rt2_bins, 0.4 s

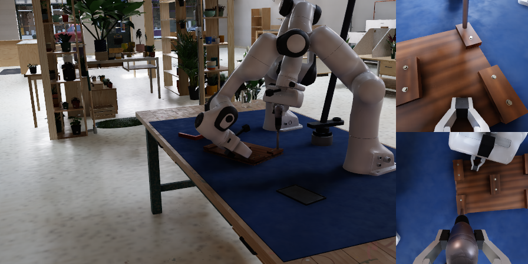R 275 59 198, 35 12 -93, 34 -94 0, 34. L 447 69 30, -77 -7 -64, -10 100 0, 0. Camera 1181 1678 610, -30 -92 -26, -95 32 -3

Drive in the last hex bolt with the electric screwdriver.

0 128 128 125 128 128 128 255 128 128 128 128 128 128 254
